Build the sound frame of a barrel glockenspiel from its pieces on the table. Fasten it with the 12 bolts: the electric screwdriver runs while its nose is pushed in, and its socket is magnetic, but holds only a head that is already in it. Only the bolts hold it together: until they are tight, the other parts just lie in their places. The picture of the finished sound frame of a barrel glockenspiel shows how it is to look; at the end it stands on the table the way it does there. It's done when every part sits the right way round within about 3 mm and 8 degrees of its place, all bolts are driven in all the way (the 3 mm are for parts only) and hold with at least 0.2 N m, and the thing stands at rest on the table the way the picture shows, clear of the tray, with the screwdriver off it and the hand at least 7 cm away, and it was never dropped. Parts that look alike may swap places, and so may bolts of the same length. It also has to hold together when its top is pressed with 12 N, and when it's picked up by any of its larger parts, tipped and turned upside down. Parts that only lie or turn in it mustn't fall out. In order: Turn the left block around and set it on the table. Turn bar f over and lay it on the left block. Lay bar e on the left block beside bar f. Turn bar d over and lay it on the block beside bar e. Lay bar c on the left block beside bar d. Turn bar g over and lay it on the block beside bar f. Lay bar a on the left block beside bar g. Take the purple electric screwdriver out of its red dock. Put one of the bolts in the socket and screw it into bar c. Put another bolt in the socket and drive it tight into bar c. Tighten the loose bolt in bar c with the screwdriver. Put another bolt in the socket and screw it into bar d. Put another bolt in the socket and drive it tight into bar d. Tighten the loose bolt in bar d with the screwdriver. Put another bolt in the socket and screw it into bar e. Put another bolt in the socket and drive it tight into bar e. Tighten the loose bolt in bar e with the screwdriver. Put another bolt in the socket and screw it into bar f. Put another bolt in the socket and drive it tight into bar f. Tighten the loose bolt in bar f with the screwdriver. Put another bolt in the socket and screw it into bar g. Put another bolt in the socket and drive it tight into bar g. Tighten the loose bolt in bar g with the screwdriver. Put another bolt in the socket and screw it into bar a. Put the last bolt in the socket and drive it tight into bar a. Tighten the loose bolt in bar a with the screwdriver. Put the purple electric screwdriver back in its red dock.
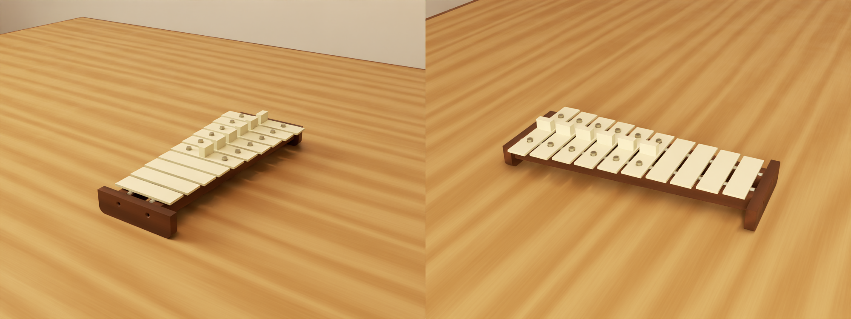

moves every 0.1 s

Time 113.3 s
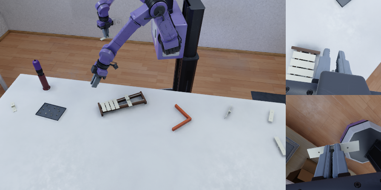C545 R432726618500600501574499567007e470662696 L432725488453586479459500591016e515621517

R498499486500497500500 L513500486500497500500 B503500568
R499500487500496500500 L512500488500497500500 B503501573
R499500488 L512500490500497500500 B503501577
R501500489499497501500 L512500491500497500500 B504501580
R501500490 L511500492 B504501582
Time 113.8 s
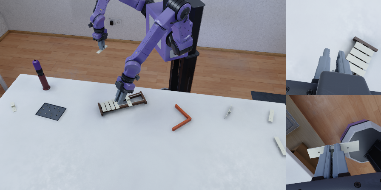C545 R430726580499600501549500587007e444662666 L471725456462586466433500574016e540621509

R501499492500498500500 L510499494500498500500 B504501585
R501499494500498500500 L509500496500498500500 B503501587
R502499495 L508500497 B504501587
L506500499 B504501587
R501500498 B504501587
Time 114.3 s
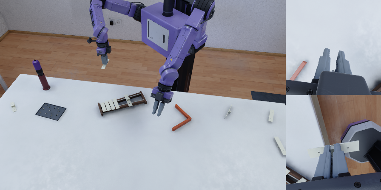C545 R441726540499600500518500598007e427661627 L521725437476586455412500548016e568620510

B503501587
B504501585
R500499502 L499499500 B504501583
R498499503 L496500500 B503501580
R496500504500501500500 L492500500500501500500 B503501577
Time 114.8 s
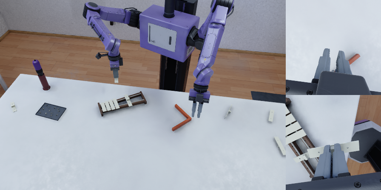C545 R462726510499600500487500599007e422661587 L568725435490586450402500519016e592620519

R496499506500502500500 L491499500 B503501573
R495500506 L489499499500502500500 B503501568
R493500506500502500500 L488500497500502500500 B502501563
R491500507500503500500 L486500497500503500500 B502501559
R490500507500503500500 L485499496500503500500 B502501553
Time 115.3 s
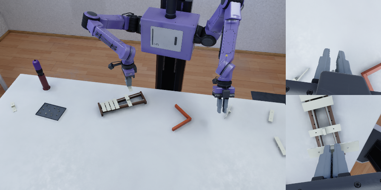C545 R480726493499600500467500595007e425662558 L600725442501586449400500498016e607621530

R490500508500503500500 L484499495500503500500 B502501547
R489500508500503500500 L482500494500503500500 B502501540
R487499508500504500500 L481500493500504500500 B501501534
R486499508500504500500 L480499492500504500500 B501501527
R486499508500504500500 L480499492500504500500 B500501521
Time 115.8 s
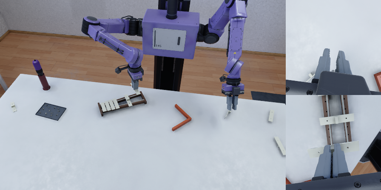C545 R488726487499600500460500592007e427662545 L612725446505586449400500491016e614621535

R486500508500504500500 L479500492500504500500 B500501513
R485500509500504500500 L478500491500504500500 B500501506
R485500509501504500500 L478499491499504500500
R486500508501503500500 L481500493500504500500
R490500506500502500500 L487500495
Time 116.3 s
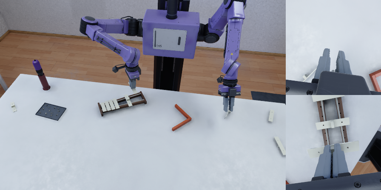C545 R484726490499600500463500593007e424663547 L606725443503586449400500494016e612622534

L492500497
R498499502500501500500
hold
hold
R500500500
hold
hold
hold
hold
B500500500
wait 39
R500503500 L503500499
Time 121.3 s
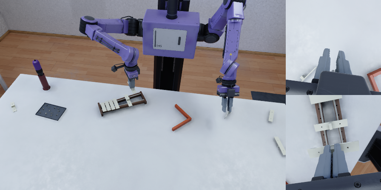C545 R483726490499600500464500593007e423663549 L604725443502586449400500495016e612623533

R500509500 L509502498
R499522499 L523505495
R499536498 L539509491500500500518
R499542498 L554512488
R500539499 L563516485
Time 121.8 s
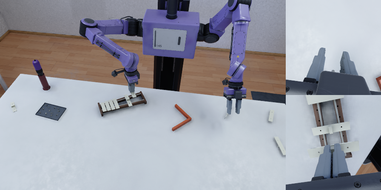C545 R483736490499600500464499593007e423667547 L615727440502586449400500495034e620625531

R499531500 L566517484
R499525501 L568518484
R499518501 L568517484
R499512500 L569516484
R500506500 L569516482499500500500e549541500
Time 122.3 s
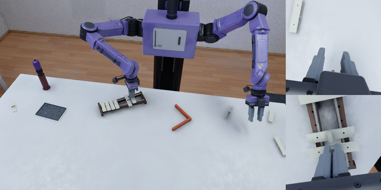C545 R483747490499600500464500593007e423671545 L643734433502586450400500496034e640637528

L568515482
L564516483
R500500500 L558515485
L544517487
L527520489
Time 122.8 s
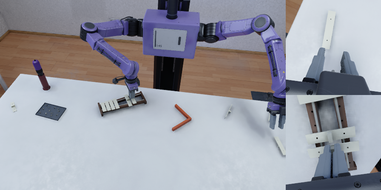C545 R483747490499600500464500593007e423671545 L668741427502586449400500496034e656655528

L513521491
R500500500 L505520493
L501515495
L500509496
hold
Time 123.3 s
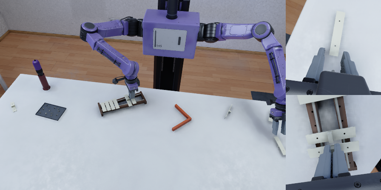C545 R483747490499600500464500593007e423671545 L672749424502586449400500495034e656661524

hold
hold
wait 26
R500500500500501500500 L498500500
R500501500 L498502499
R500504500 L498505497
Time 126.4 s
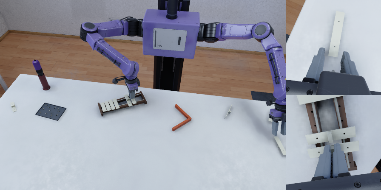C545 R483747490499600500465500594007e423671545 L672749424502586449400500495034e656662523

R500506500 L499510494
R500507500 L500513492
R500506501 L500515491
R500505501 L501514493
L500511494
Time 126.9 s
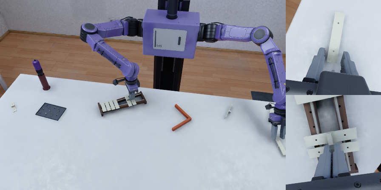C545 R483750490499600500465500594007e423672545 L671754421502586449400500495034e655666520

R500502501
hold
hold
hold
L500499500500501500496
hold
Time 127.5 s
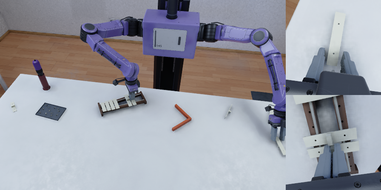C545 R483750490499600500465500594007e423673545 L671756420502586449400500496031e655667519

L500500500500500500496
hold
L500500500500500500496
hold
L500499500500500500496
